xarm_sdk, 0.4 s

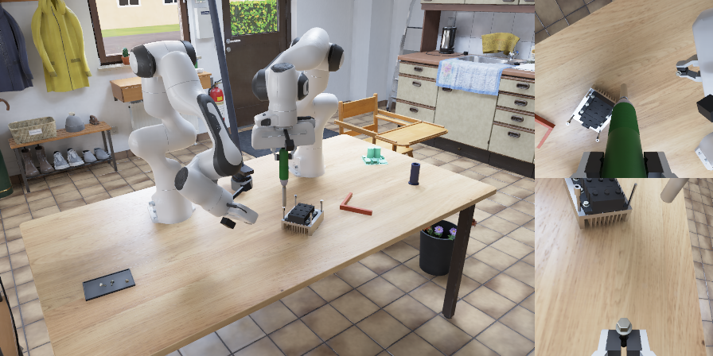R 493 -265 143, 12 70 -70, 96 9 26, 4. L 519 -132 348, 3 -2 -100, -42 -91 0, 30. Camera 1548 -870 845, -76 50 -41, 56 83 -3
right.set_servo_cartesian([492.9, -264.8, 143.3, 160.0, -41.4, 108.7])
right.set_gripper_position(42)
left.set_servo_cartesian([519.4, -131.7, 347.6, 179.8, -1.7, -24.7])
left.set_gripper_position(323)

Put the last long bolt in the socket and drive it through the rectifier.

right.set_servo_cartesian([508.2, -174.8, 140.8, 165.8, -72.5, 94.9])
right.set_gripper_position(46)
left.set_servo_cartesian([519.1, -131.9, 348.8, 179.8, -1.7, -24.8])
left.set_gripper_position(2)
